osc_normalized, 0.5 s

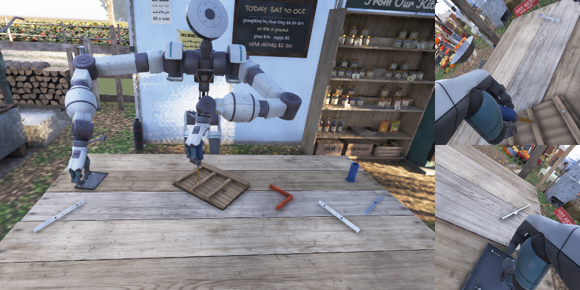R 628 -594 32, -9 2 -100, 98 -16 -9, 2, tips 24 42 133, 27 74 135, 8 55 93. L 662 -47 173, 0 20 -98, -87 49 10, 22, tips 21 -30 153, 33 -74 154, 9 -71 155. Base. Camera 1712 -74 750, -90 10 -43, 8 100 5

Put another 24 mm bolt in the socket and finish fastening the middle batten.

[0.000, 0.000, 0.000, 0.000, 0.000, 0.000, 0.97, 0.000, 0.000, 0.000, 0.000, 0.000, 0.000, 0.000, 0.000, 0.000, 0.010, 0.003, -0.068, 0.000, 0.000, 0.000, 0.89, 0.000, 0.000, 0.000, 0.000, 0.000, 0.000, 0.000, 0.000, 0.000, 0.000, 0.000, 0.000]
